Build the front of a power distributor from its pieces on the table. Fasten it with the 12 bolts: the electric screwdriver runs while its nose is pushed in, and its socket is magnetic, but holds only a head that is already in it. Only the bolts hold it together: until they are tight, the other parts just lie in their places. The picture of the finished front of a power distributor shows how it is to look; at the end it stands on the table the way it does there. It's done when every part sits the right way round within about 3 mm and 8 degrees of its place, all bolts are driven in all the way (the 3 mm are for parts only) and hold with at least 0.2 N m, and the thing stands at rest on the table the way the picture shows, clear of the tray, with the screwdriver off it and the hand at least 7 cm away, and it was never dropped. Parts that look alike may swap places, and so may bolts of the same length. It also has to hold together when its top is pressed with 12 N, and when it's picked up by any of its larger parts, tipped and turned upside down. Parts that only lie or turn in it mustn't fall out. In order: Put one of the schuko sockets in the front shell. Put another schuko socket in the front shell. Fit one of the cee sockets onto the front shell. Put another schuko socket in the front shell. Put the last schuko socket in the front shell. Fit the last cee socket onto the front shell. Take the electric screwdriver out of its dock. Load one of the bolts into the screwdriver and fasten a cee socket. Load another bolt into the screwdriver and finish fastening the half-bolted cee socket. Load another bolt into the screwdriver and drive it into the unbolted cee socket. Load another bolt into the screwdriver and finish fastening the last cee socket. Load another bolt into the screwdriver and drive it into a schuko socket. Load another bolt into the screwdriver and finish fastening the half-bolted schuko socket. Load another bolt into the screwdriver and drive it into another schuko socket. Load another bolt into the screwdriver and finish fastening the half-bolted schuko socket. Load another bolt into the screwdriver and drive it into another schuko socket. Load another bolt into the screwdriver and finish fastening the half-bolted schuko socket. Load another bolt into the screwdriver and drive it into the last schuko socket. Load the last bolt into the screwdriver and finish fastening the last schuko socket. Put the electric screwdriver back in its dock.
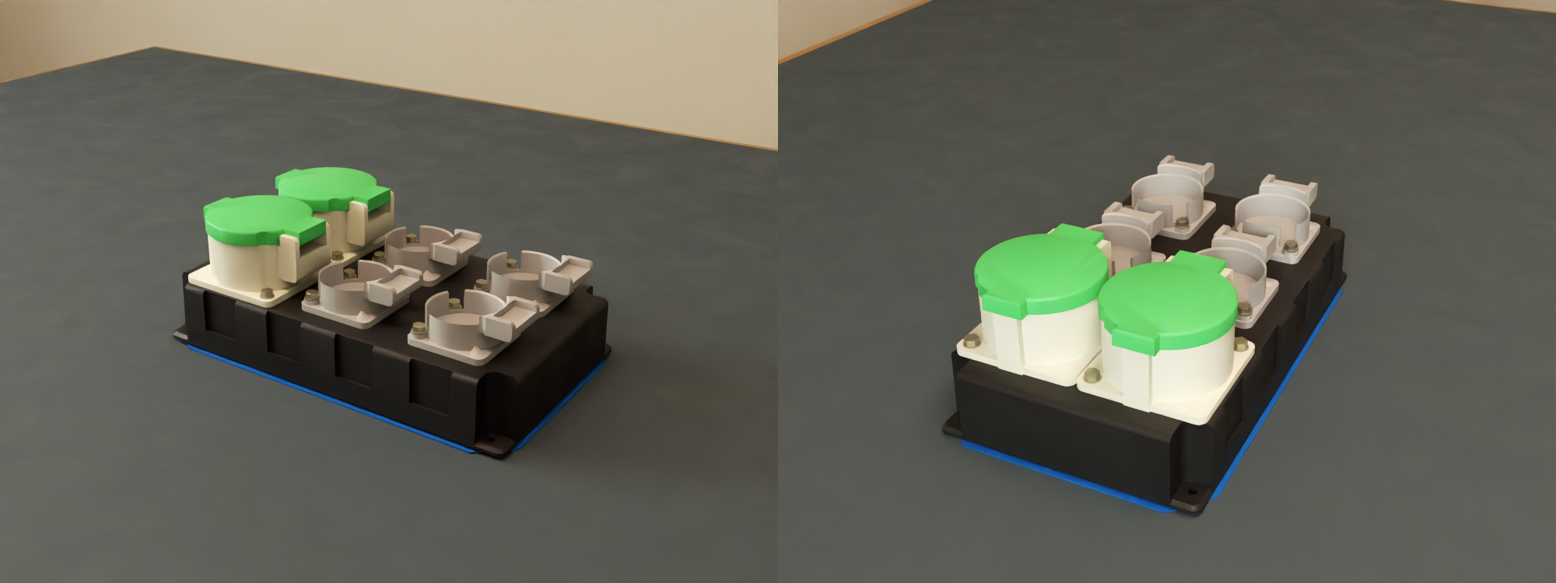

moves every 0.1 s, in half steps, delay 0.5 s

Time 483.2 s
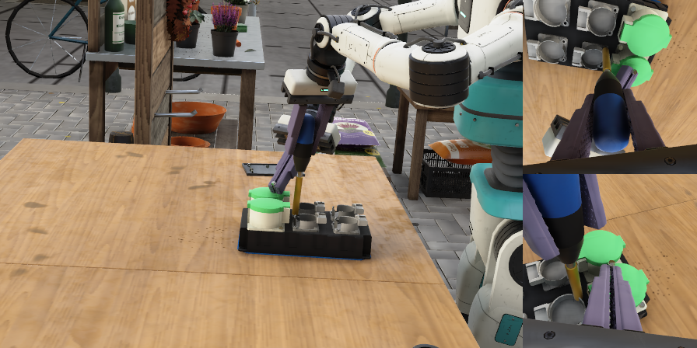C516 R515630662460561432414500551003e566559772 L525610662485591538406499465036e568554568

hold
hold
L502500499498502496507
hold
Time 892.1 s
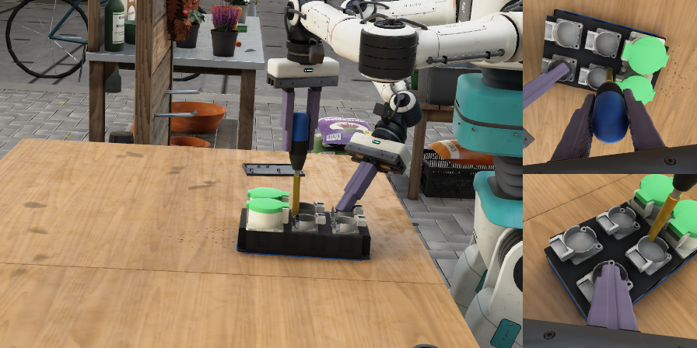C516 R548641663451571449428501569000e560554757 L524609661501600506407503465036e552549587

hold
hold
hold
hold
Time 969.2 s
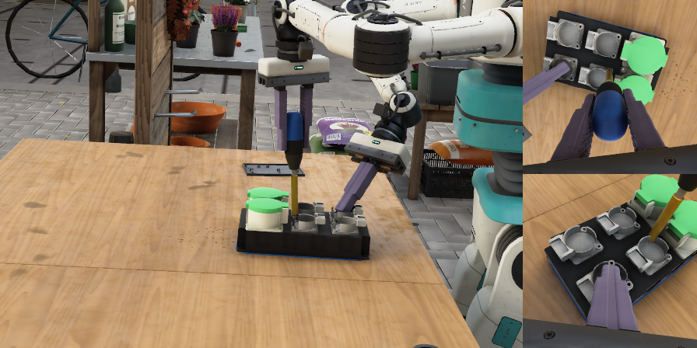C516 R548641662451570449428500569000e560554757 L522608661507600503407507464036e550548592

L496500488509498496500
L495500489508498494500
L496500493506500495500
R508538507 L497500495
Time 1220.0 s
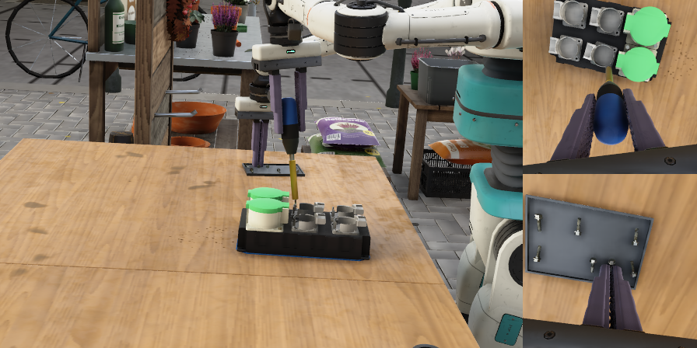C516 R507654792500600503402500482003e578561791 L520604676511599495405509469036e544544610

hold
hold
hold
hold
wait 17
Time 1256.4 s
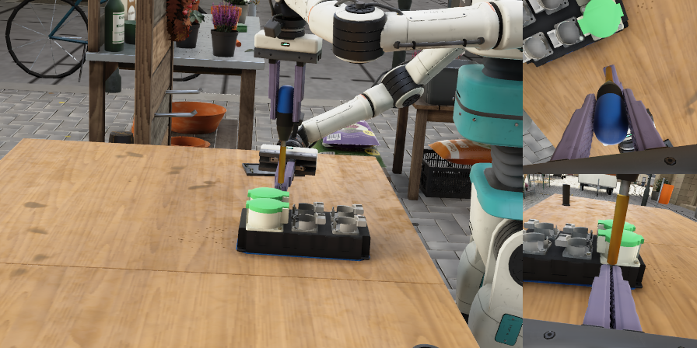C516 R519639689488519403401500512002e592594775 L518600689502599511402500520036e544545612

L499498498500418500500
L499498498500468500500
L502500499500534500500
L502502499500566500500
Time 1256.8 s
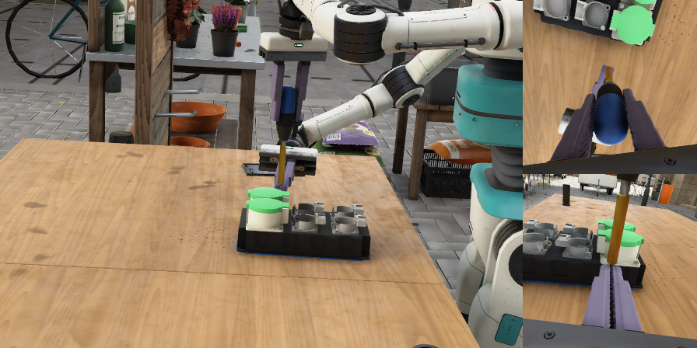C516 R519639689488519403401500512003e592594775 L518600689495599510409500459036e544546611

L503502501500570500500
L500502500500566500500e500496496
L500504500500564500500
L500502500500544500500
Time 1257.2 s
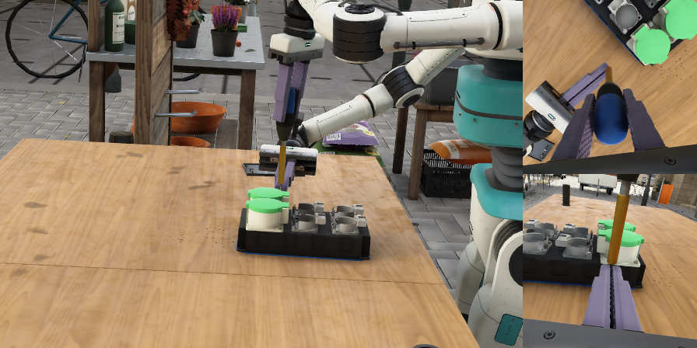C516 R519639689488519403401500513002e592594775 L518600689492599507438500421036e543546612

L502502499500518500500
hold
L500502500
hold
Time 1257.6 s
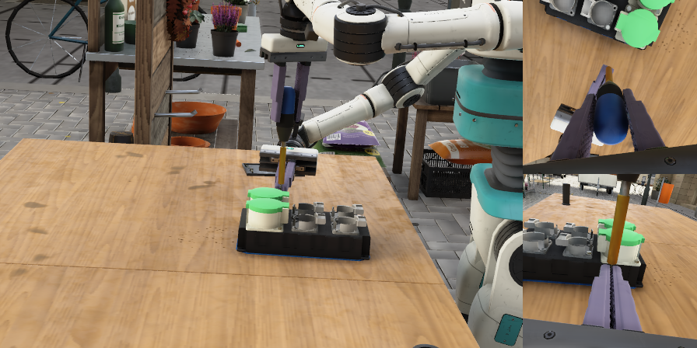C516 R519639689488520403401500513002e593594775 L518601689496599510408500461036e544546611

hold
hold
hold
hold
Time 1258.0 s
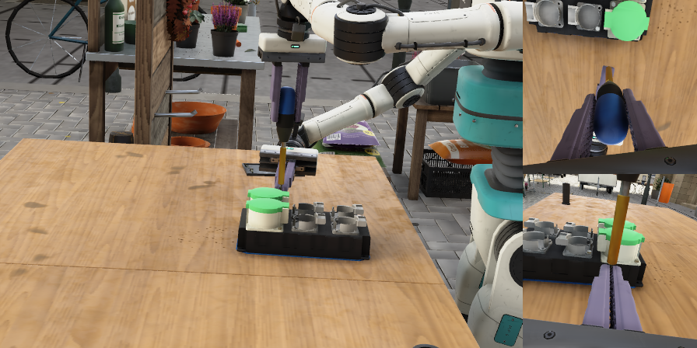C516 R519639689488520403401500513003e593594775 L518601689498599511402500480036e544546611

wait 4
R500498500497500499500 L500502500500500500500
R500498500
R500496500498500501500
hold
hold
R500498500
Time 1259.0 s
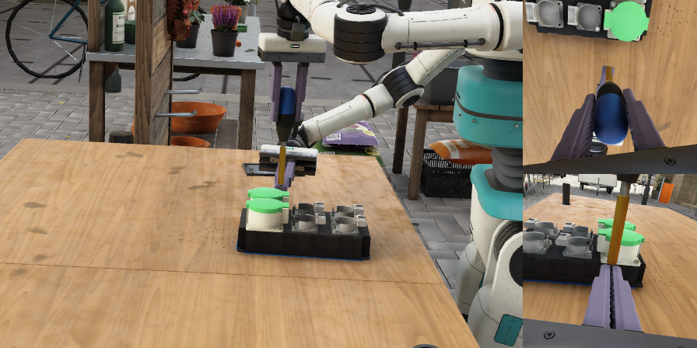C516 R519639689488520403401500513002e592594775 L518601689498599511402500480036e544546611

hold
hold
hold
hold
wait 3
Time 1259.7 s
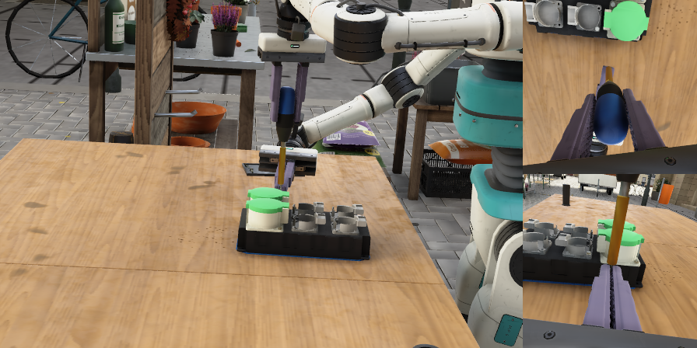C516 R519639689488519403401500512002e592595775 L518601689498599511402500480036e544546611

R500498500500500500514
R500498500500500500509
hold
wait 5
R502502504 L502494499
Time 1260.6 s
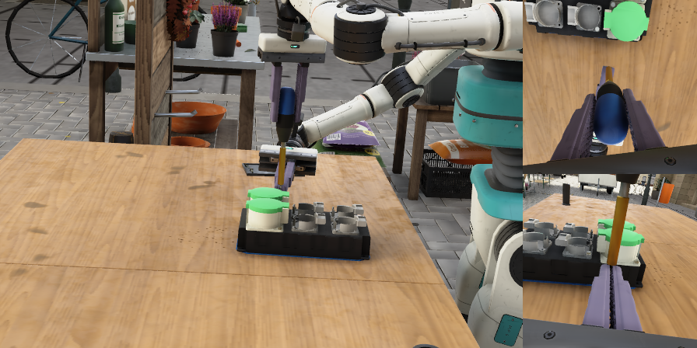C516 R518639689488519403401500512012e592594775 L518601689498599511402500480036e544546611

R503502510 L501488497
R502498526505500502500e501486520 L500478487501498497500
R501494542513500503500 L501470470504496496500
R499492556521500501500 L502468450506496495500
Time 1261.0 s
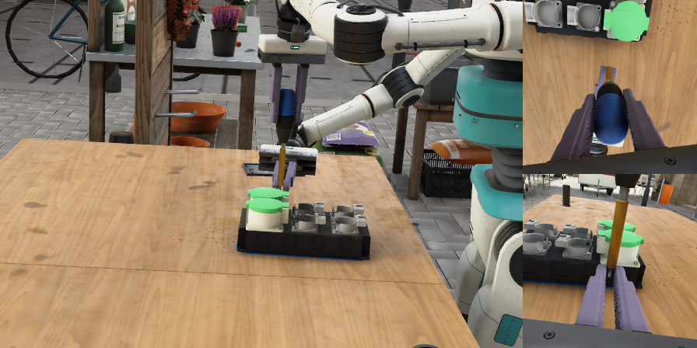C516 R519639689488519403401500512011e592594775 L518601689498599511402500480036e544546611

R498494568530498501500 L503468429509494491500
R495492576535498503500 L503470416510492488500
R493496577537498502500 L502478410509492487500
R493500577537498502500 L502490414507492488500
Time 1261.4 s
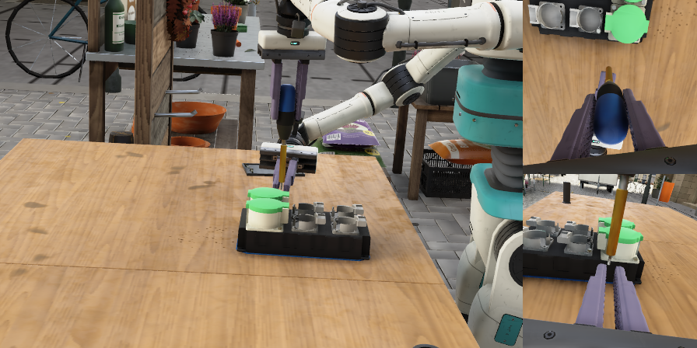C516 R519639693487522403401499513011e593593777 L518598687499599512402502479036e544545610

R494500579535498503500 L502502423508492489500e535502436
R497502580535496503500 L502516441507494492500
R497502580537496502500e492446529 L501530462
R495504580538496501500 L499540480501498497500
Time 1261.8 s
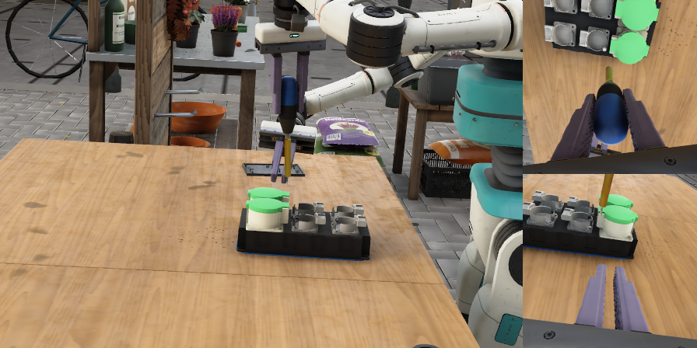C516 R518637708488543410401495511011e594585789 L518592671505598519404510474036e548544595

R493506581538496501500 L501542493
R495508580536494500500 L501532497
R496510582536494500500 L500520500
R497510584538496499500 L500510500
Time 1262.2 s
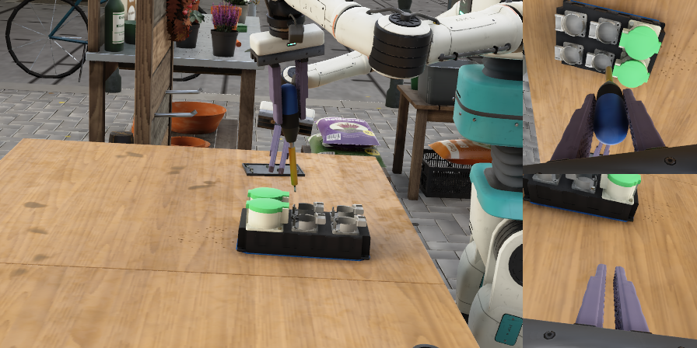C516 R517637725488565425401490507011e594574798 L519594656511596525406518470036e555546581

R494510583537496497500 L501502502
R493512581537494497500
R493514581537492497500e485476496
R496514582537494497500
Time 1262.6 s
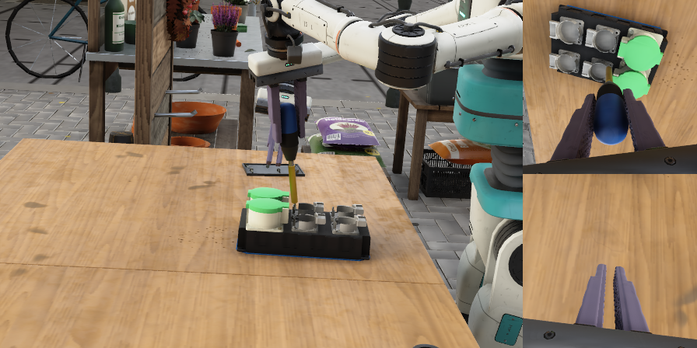C516 R516639743490583445401488501011e592565802 L519602654512596525407519470036e558549579

R496514582537494497500
R496516582537494497500
R495518580535494498500
R495518572532496497500
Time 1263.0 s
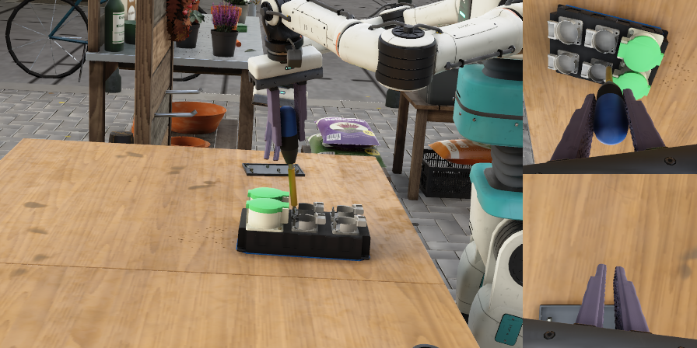C516 R515642761493595470401490494011e590560803 L519603655512596525407519470036e558550579

R497518562528496497500
R498514550522496496500e485496487
R499510534516496496500
R498506519509498500500
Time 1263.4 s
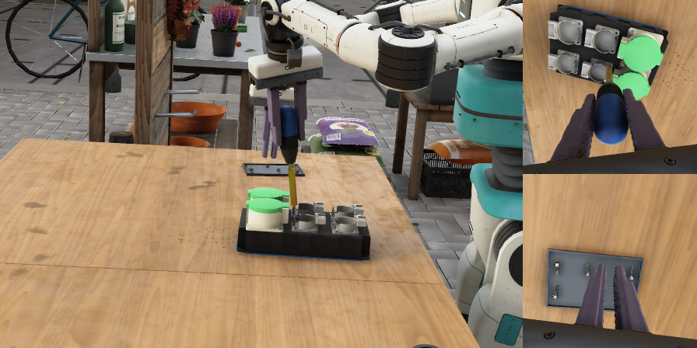C516 R514645779495600496401495487011e587556802 L519603655512596525407519470036e558550579

hold
hold
hold
hold
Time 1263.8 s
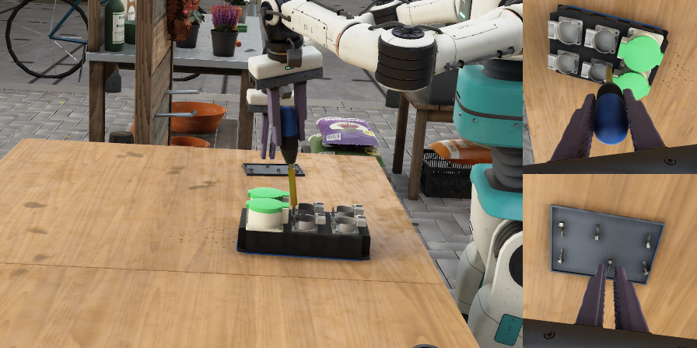C516 R513648792498599514401500483011e584556799 L519603655512596525407519470036e558550579

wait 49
R500500500501498497500 L500500500
R498504501503494492500 L500504500
R497508499504488485500 L501508502
R497512499505484482500 L501506502
R496516497504488485500 L500502500
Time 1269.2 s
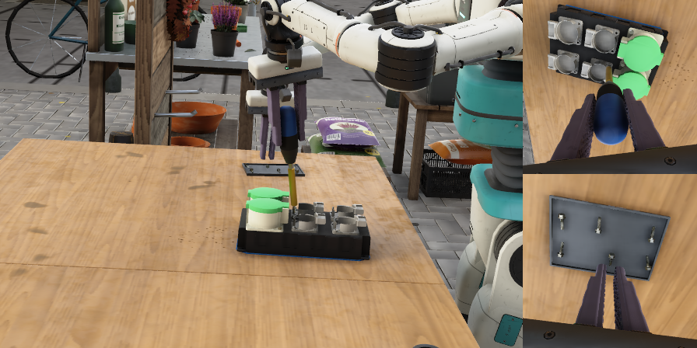C516 R513649793497599517401500483011e583556799 L519603655512596525407519470036e558550579

R499518498502494490500
R500516500 L499504498
R501510502 L499504498
R498504501501500502489 L499504498498500501500
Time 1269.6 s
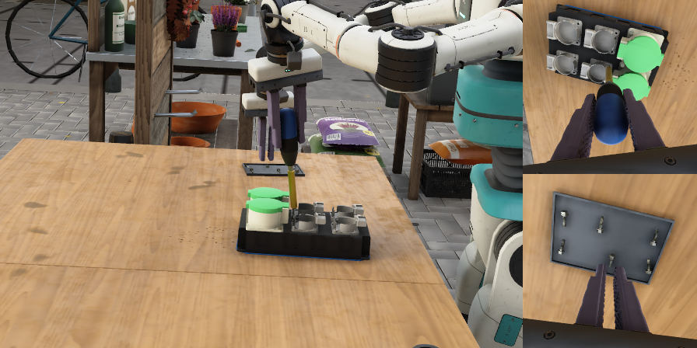C516 R513650793504598519403508477011e580557795 L519605655512596525407519470036e558551579

L500502500496500502500
L505500506494500505500
L514496515488502512500
L521494521484502517500
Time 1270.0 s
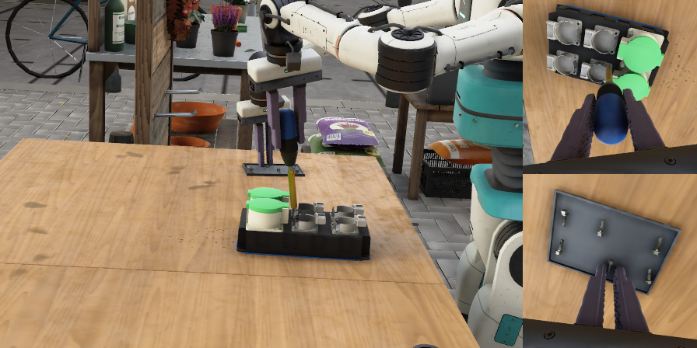C516 R512654793509598520405515473011e576560788 L519605655512596525407519470036e558551579

L526496525483502520500
L521498521486502516500
L512498510
hold
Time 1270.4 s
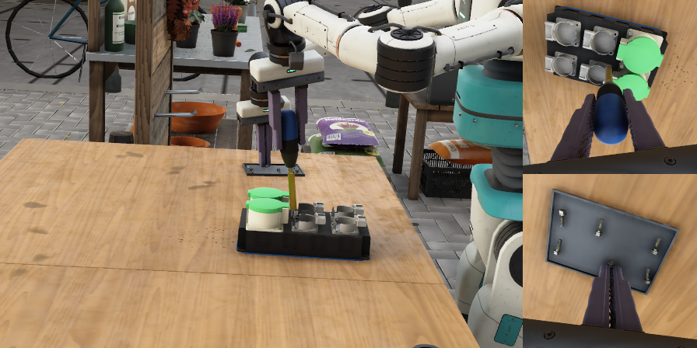C516 R512654793509598520405514473003e576560788 L520605655509597522406516469036e558551580

hold
hold
hold
hold
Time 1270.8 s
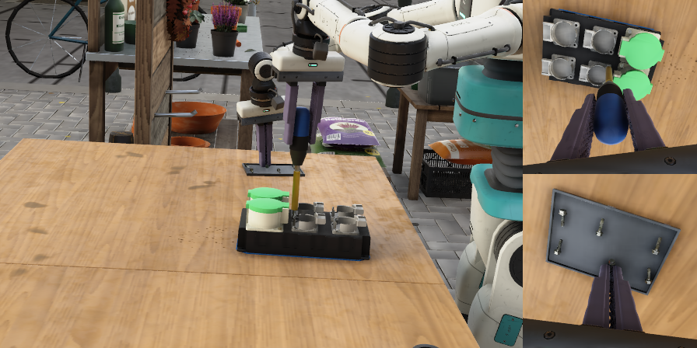C516 R512654793509598520405514473003e576560788 L524605660496599511405500470036e555550583

L500504500
L502512499
L502516499
L504518498
L504518498
hold
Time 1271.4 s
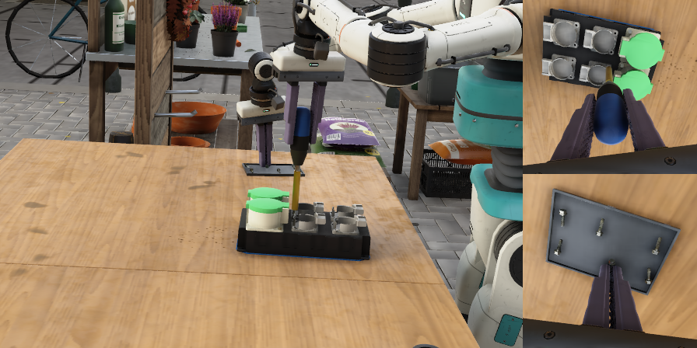C516 R512654793509598520405514473003e576560788 L524605660497599511405500470036e555549583

L502514499
hold
hold
L502514499
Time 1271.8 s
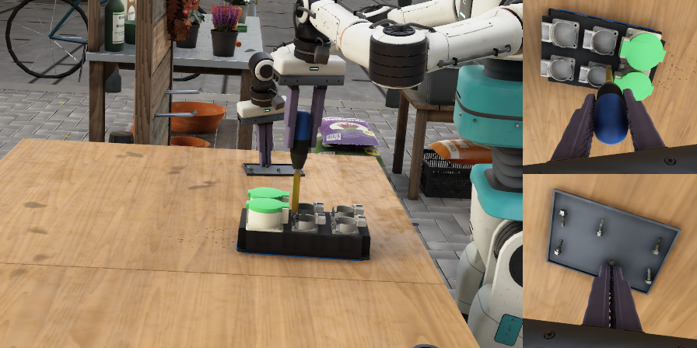C516 R512654793509598520405514473003e576560788 L525607660496599511405500470036e555551583

L502516499
hold
hold
L502514499
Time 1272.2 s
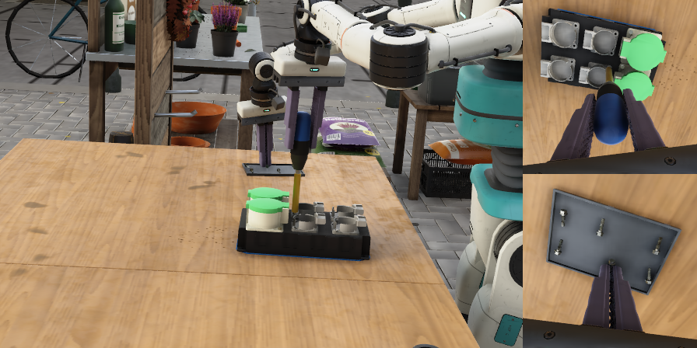C516 R512654793509598520405514473003e576560788 L525607660496599511405500470036e555551583

hold
hold
L502514499
hold
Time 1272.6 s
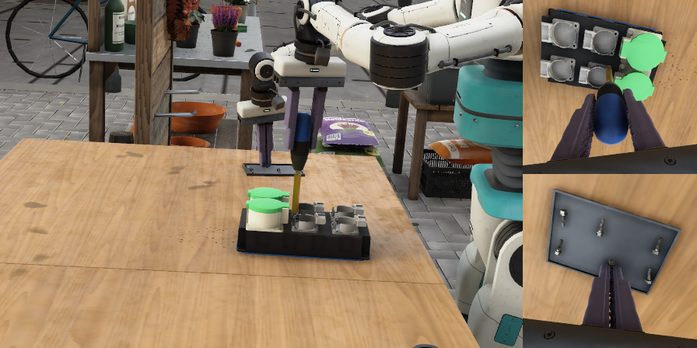C516 R512654793509598520405514473003e576560788 L525607660496599511405500470036e555551583

hold
L502514499
hold
L502514499
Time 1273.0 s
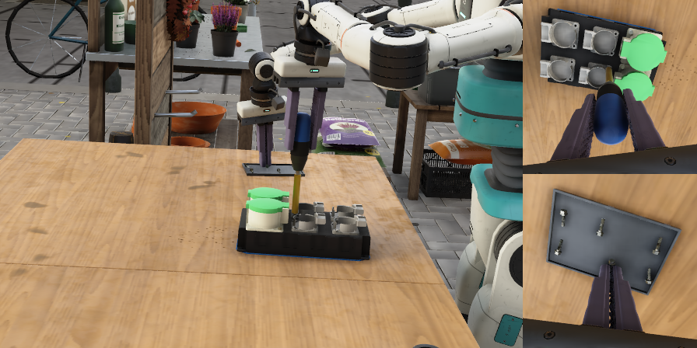C516 R512654793509598520405514473003e576560788 L525608660496599511405500470036e555551583

hold
L502514499
R500498500 L502514499
R500492500 L502514499
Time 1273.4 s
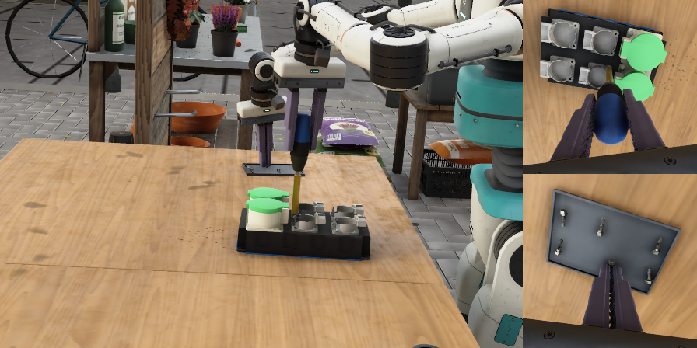C516 R512654793509598520405514473003e576560788 L525608660496599511405500470036e555551583

R500480496497500499500 L502514499
R500470487494502501500 L502514499
R501468470487504502500
R505470451479506503500
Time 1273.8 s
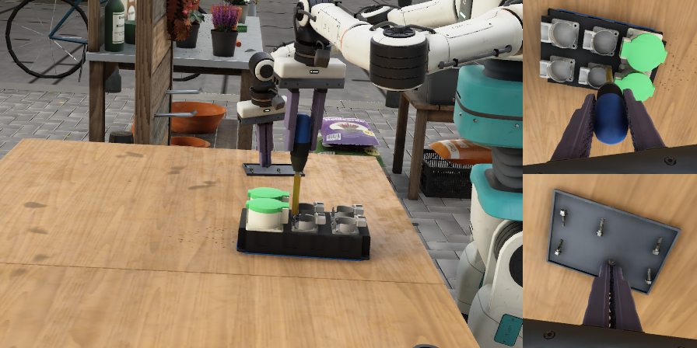C516 R512654793509598520405514473003e576560788 L525608660496599511405500470036e555551583

R506472435473508504500 L502514499
R505478424468510503500e516492519
R505484420465510502500
R504484418466512503500 L502514499
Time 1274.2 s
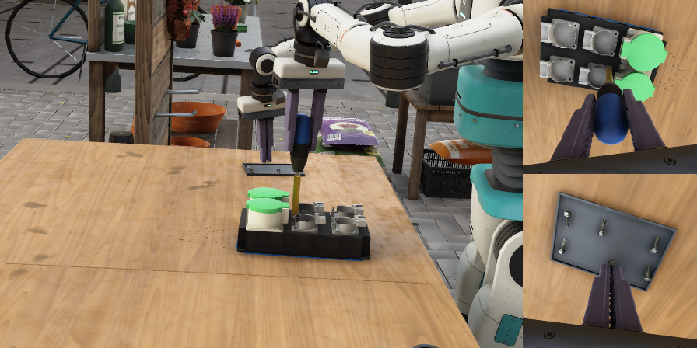C516 R513650792508598518405513473003e577558791 L525608660496599511405500470036e555551583

R507486419464512504500 L502514499499500498500
R507488419464510504500
R505492420465510502500
R505494420464510500500
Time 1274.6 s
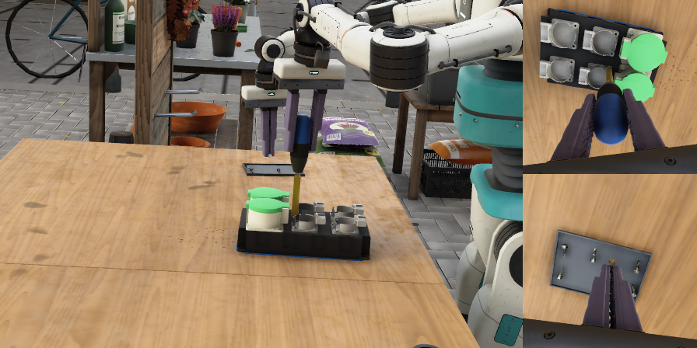C516 R514644778506600499403505477003e580556795 L525609660496599511405500470036e555551583

R505492420464510500500e514518502
R505492420465510502500 Le503512501
R505494420465510502500
R506498421464508500500
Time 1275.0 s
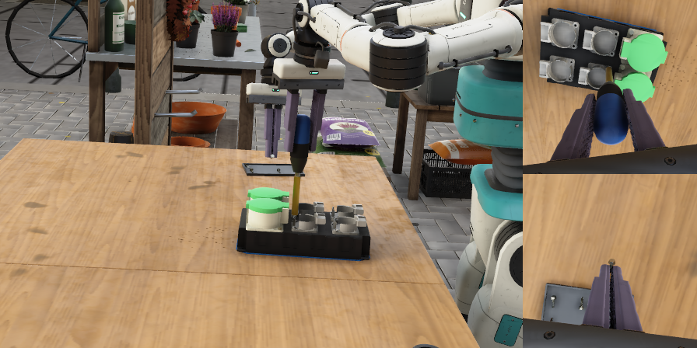C516 R515640761501596473401497484003e584558799 L525609660496599511405500469036e555551583

R506498421464508500500
R506500421464510500500
R506500421466508499500
R506500421465508497500
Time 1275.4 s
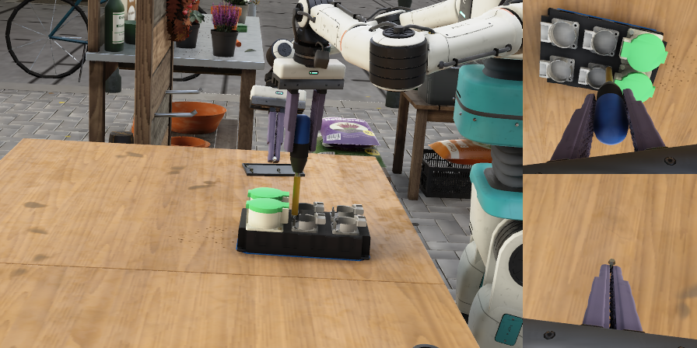C516 R516638743498586450400494493003e587563799 L525609660496599511405500469036e555552583

R505502424463508498500e508544471
R505506424463506498500
R503508425468506498500
R506510426470506497500
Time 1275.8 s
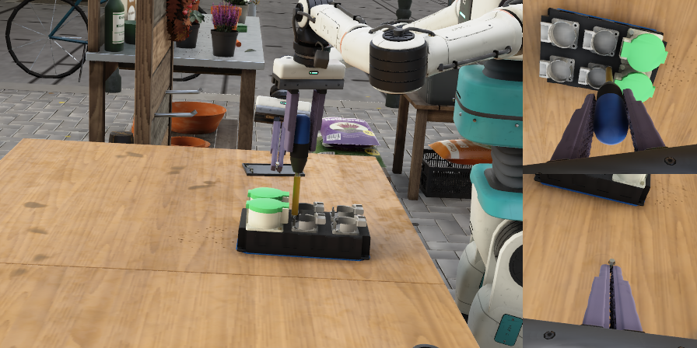C516 R518638726494570429400493502003e590571797 L525609660497599511405500469036e555552583

R502508432474504497500
R498506438484504499500
R497502453493502499500
R497502470
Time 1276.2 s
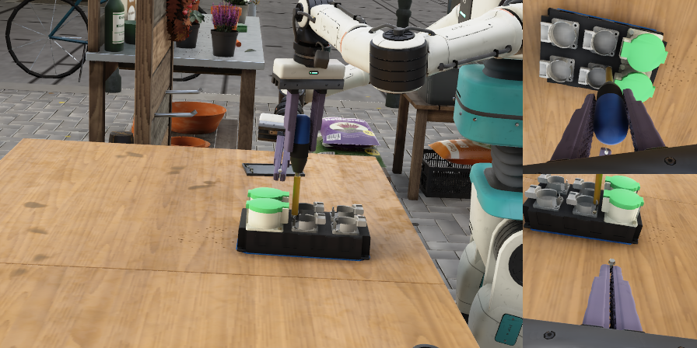C516 R519638709491549413400496508003e592581791 L525609660496599511405500469036e555552583

R497502486
R499502494500500500500
R499500498
hold
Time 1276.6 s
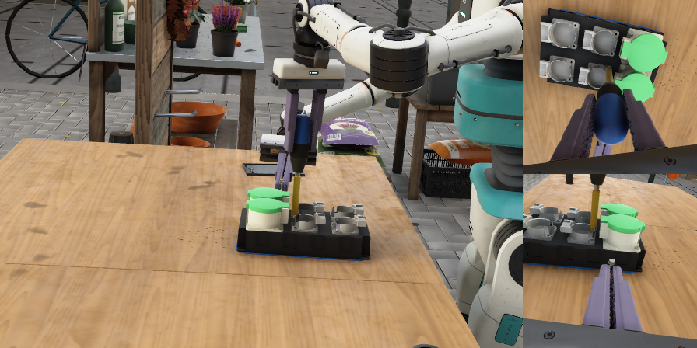C516 R519640694489532406401500512003e593590781 L525609660497599511405500469036e555552583

hold
hold
hold
hold
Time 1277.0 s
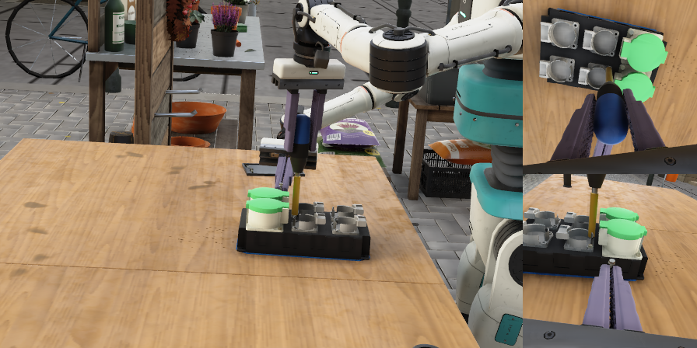C516 R519640689489531406401500512003e592591779 L525609660497599511405500469036e555552583

L502510499
L502502499
L502492499
L503486501
L503480501
L501474502
L500482500
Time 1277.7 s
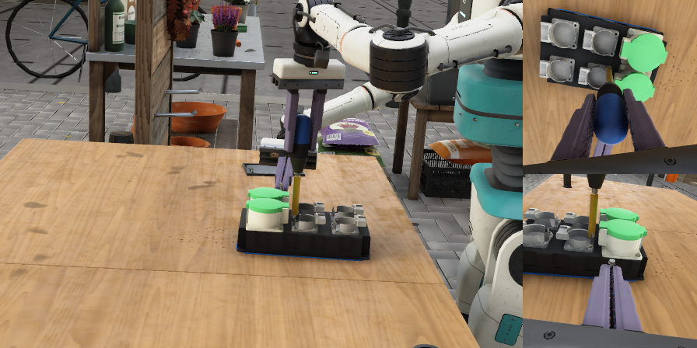C516 R519640689489531406401500512003e592591779 L525609660497599511405500469036e555552583

hold
L500496500
hold
hold
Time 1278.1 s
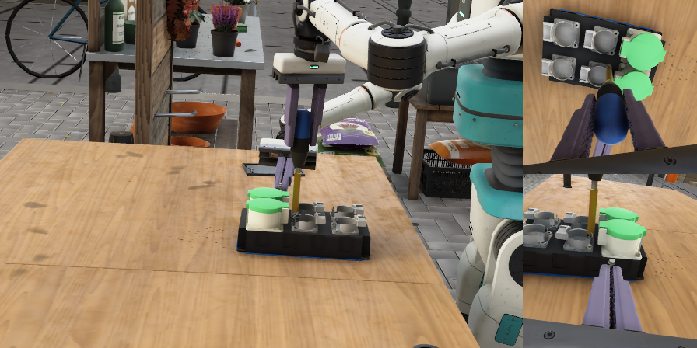C516 R519640689489531406401500512003e592591779 L525605660497599511405500469036e555551583

hold
hold
hold
hold
hold
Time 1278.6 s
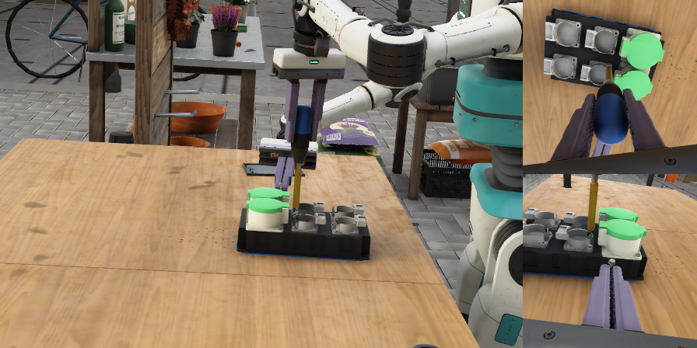C516 R519640689489531406401500512003e592591779 L525604660497599511405501469036e555550584

hold
hold
hold
hold
hold
L500498500501500502500
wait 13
